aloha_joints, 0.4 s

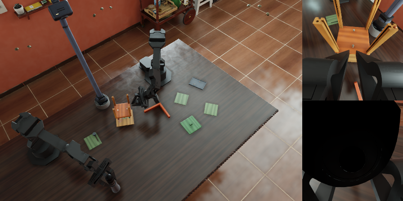R joints 24 13 98 -5 29 8, 552 -257 145, 61 23 -76, 35 -94 0, 36. L joints 43 2 113 50 64 -100, 240 113 155, -36 -61 -71, -87 50 1, 13. Camera 941 -272 1317, -46 34 -82, 63 77 -3
[0.743, 0.040, 1.966, 0.873, 1.123, -1.739, 0.20, 0.425, 0.221, 1.715, -0.094, 0.503, 0.133, 0.54]

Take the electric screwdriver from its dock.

[0.743, 0.040, 1.965, 0.873, 1.123, -1.739, 0.20, 0.425, 0.177, 1.632, -0.085, 0.640, 0.125, 0.47]
